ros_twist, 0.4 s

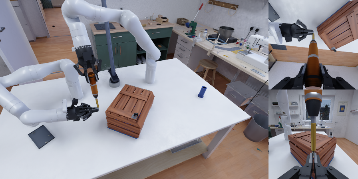R 423 -222 183, 0 99 -15, 100 0 0, 2. L 424 -199 407, 48 6 -88, -14 99 0, 31. Camera 1016 -216 807, -71 29 -64, 36 93 3

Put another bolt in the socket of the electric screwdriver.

right_twist: {linear: {x: 0.000, y: 0.000, z: 0.000}, angular: {x: 0.00, y: 0.00, z: 0.00}}
right_gripper: {position: 0.002}
left_twist: {linear: {x: -0.001, y: -0.002, z: -0.019}, angular: {x: 0.00, y: 0.00, z: 0.00}}
left_gripper: {position: 0.001}
